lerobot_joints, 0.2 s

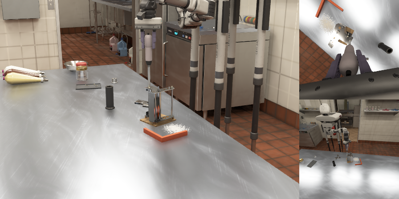R joints -82 103 81 68 84 102 133, 660 460 340, 2 5 -100, 86 -50 0, 35. Torso joints 670. Base. Camera 1283 2102 648, -34 -89 -30, -93 36 -1
{"j1.pos": -82.4, "j2.pos": 102.7, "j3.pos": 80.5, "j4.pos": 68.3, "j5.pos": 83.9, "j6.pos": 101.5, "j7.pos": 132.7, "grip.pos": 32, "t1.pos": 669.6, "forward.pos": 0.0, "left.pos": 0.0, "turn_left.pos": 0.0}

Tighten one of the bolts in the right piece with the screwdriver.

{"j1.pos": -82.7, "j2.pos": 102.5, "j3.pos": 80.6, "j4.pos": 68.8, "j5.pos": 84.1, "j6.pos": 101.2, "j7.pos": 132.6, "grip.pos": 0, "t1.pos": 669.4, "forward.pos": 0.0, "left.pos": 0.1, "turn_left.pos": 0.0}
